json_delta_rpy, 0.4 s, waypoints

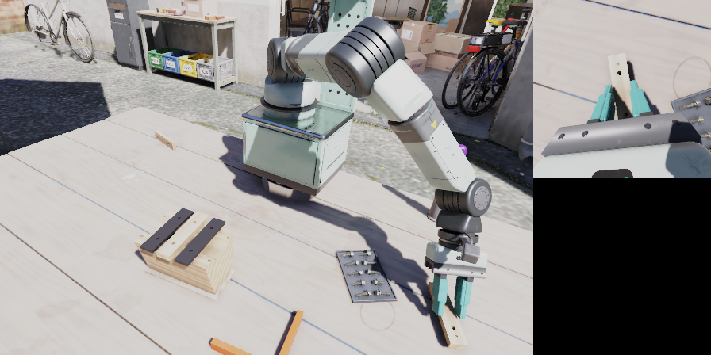R 260 496 35, 44 21 -87, 44 -90 1, 29. Camera 817 419 596, -71 -45 -53, -55 84 2

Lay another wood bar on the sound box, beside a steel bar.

{"arm": {"position": {"x": 24.0, "y": -61.4, "z": 42.3}, "rotation": {"roll": -9.8, "pitch": 19.2, "yaw": -15.8}, "grip": 0.21}}
